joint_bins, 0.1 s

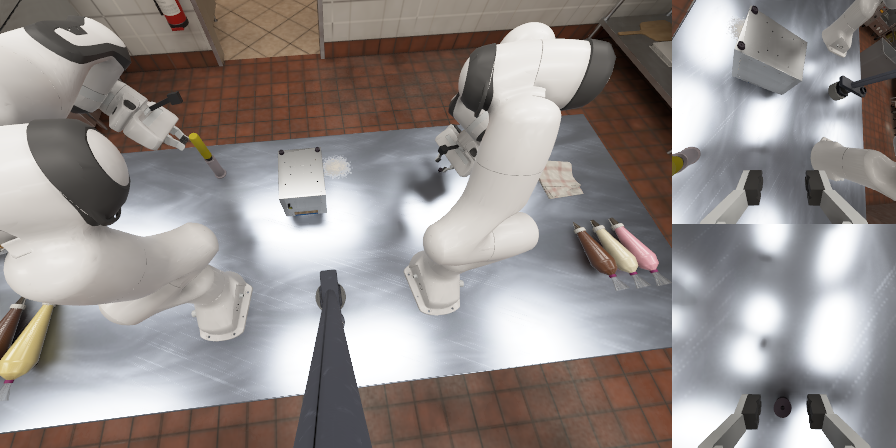R joints 3 28 -28 131 45 58 13, 466 -499 49, -14 52 -84, 96 27 0, 38. L joints -43 -15 23 135 34 93 -102, 431 372 329, -26 -62 -74, -88 -17 45, 36. Camera -102 -6 889, 39 -4 -92, -11 -99 0

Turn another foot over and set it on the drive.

126 132 130 126 130 127 126 122 128 128 128 128 128 128 128 114
